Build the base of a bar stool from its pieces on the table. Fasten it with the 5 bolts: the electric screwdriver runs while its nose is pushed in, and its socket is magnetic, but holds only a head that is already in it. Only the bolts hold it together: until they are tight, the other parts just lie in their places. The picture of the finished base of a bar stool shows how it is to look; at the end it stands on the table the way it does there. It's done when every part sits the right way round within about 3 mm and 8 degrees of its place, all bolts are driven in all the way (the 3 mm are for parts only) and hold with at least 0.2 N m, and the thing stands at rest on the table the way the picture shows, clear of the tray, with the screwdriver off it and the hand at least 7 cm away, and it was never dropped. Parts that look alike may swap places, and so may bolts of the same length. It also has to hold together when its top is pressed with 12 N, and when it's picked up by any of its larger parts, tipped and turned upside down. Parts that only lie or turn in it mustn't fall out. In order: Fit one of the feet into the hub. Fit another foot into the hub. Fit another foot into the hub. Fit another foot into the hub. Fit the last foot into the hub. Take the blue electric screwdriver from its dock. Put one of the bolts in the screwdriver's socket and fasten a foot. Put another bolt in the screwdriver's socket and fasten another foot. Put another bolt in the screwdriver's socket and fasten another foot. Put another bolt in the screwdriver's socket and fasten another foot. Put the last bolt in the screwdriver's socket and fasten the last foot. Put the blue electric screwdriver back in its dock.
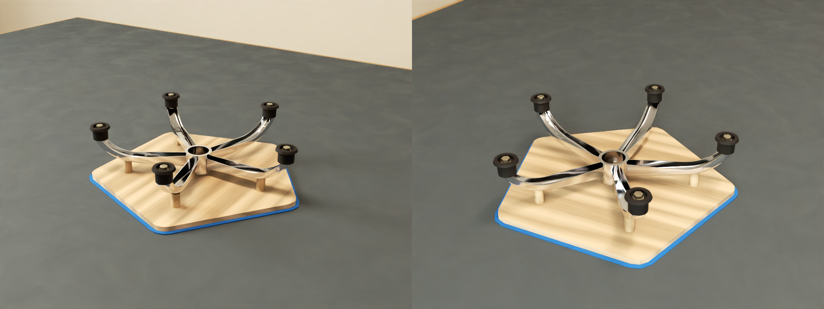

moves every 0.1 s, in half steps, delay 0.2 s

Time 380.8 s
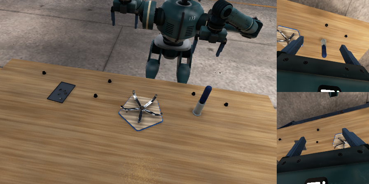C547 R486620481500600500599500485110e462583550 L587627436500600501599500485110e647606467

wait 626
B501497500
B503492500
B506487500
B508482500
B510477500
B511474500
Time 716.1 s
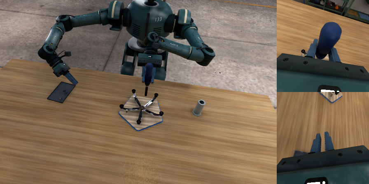C547 R421680427563570466514447417013e390641520 L514643399490547412401501512031e592637446

R431538514532512553500 L416490560500544500500
R446548505531516550500 L419490559500544500500
R465550503527516542500 L431500551500542500500
R481548502522512533500 L444510542500538500500
R493538501515508520500 L459516531500528500500
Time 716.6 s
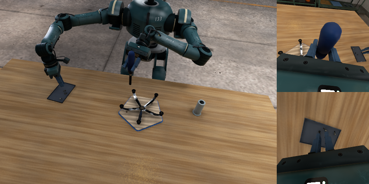C547 R400689431517598489525484405013e393636512 L491640416454547424415500552031e587636446

R502524501506504510500 L476516517500516500500
R502510501503502504500 L490510506502508501500
hold
hold
R502500501
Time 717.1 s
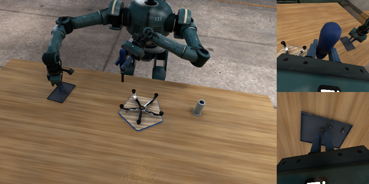C547 R398698431500600500520500402013e395638506 L482643423438547437429500570031e586639446

hold
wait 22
R503504499
R503508499500498500500
R502510501
R502510501
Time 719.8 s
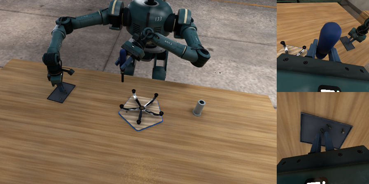C547 R398698431500600500520500402013e395638506 L482643423438547437429500570031e587639446

R502510501
R500510500
R500506500
R500504500
R501504498
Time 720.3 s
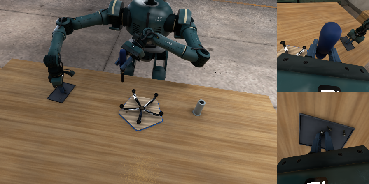C547 R399701431500600500521500402013e396639506 L482643423438547437429500570031e587639446

R501506498
R500500500
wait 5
R500500500500500500487
R501500498
hold
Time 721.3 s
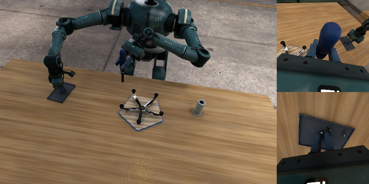C547 R399702431500600500521500402013e396639505 L482643423438547437429500570031e587639446

hold
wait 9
R500498500
R502488501501500498500
R504476500501500494500
R513460500501502485500
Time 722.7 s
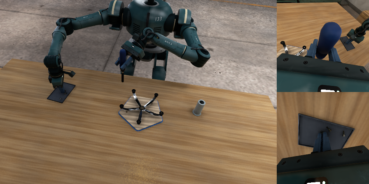C547 R399701431500600500521500402003e396639505 L482643423438547437429500570031e587639446

R527450499503502475500
R550452497506502465500
R572460492505502456500
R589476494504502453500
R598490498507502452500
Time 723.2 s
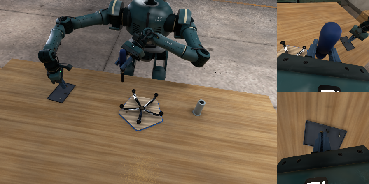C547 R405691430519598502519499402003e396637504 L482643423438547437429500570031e587639446

R601494502507502452500
R602494500507502452500
R600494499507502452500
R601494497507502452500
R603492494508502451500e516532485
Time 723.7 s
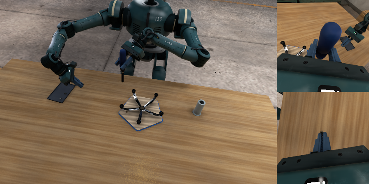C547 R432687430560580507516497401003e399643501 L482643423438547437429500570031e587639446

R599492492510502452500
R597492491509502453500
R598490494507502452500
R598490498507502452500
R596492499509502453500
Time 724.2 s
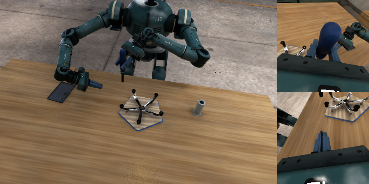C547 R460685428589544511513498401003e404653496 L482643423438547437429500570031e587639446

R582488499508502460500
R568486501506502465500
R547486503502500477500
R528490502502500487500
R513494502
